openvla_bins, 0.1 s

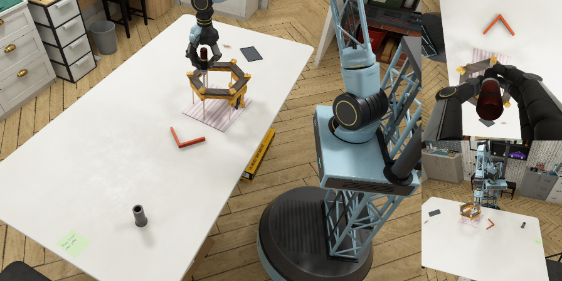R -26 -333 1414, -1 68 73, -91 -30 27, 17, tips 0 -24 175, 30 10 176, 0 16 177, -30 95 176. Base. Camera 1154, 0 -68 -73

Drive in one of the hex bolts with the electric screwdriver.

128 128 128 128 128 128 3 128 128 128 128 128 128 128 128 128 128 128 128 128 128 128
